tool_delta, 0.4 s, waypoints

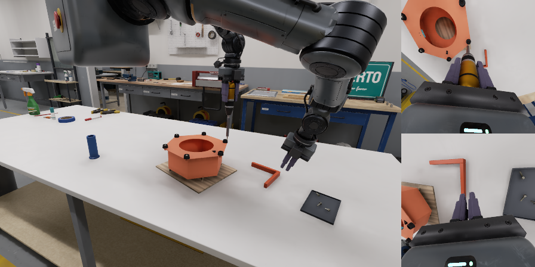R 324 357 675, -15 93 34, 82 31 -49, 9. L 123 143 845, 0 100 0, 91 0 42, 35. Base. Camera 1221, 1 33 94, 100 -2 0

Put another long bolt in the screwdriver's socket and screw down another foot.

R462591498472483538501 L500500499500500500465 B500500500
